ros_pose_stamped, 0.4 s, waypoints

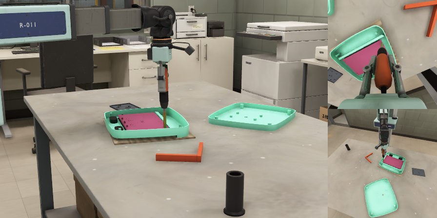R 686 179 178, 2 0 -100, -58 -81 -1, 29. Base. Camera 56 -1239 473, 40 89 -23, 91 -41 -1
pose: {position: {x: 0.6860, y: 0.1789, z: 0.1783}, orientation: {x: -0.952, y: 0.307, z: -0.008, w: 0.002}}
gripper: {position: 0.0295}
base: {forward: 0.0000, left: 0.0000, turn_left: 0.000}

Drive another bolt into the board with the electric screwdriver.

pose: {position: {x: 0.6863, y: 0.1791, z: 0.1770}, orientation: {x: -0.952, y: 0.307, z: -0.004, w: 0.001}}
gripper: {position: 0.0205}
base: {forward: 0.0000, left: 0.0001, turn_left: 0.000}
